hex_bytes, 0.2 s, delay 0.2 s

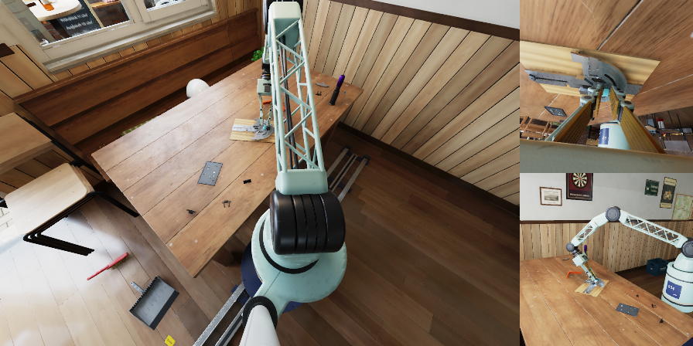R 34 756 877, -6 76 -64, 99 0 -10, 20. Base. Head -50 57. Camera 1571, 0 84 54, 100 0 0

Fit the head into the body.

79C8017777F69F3813E2A800800800800800
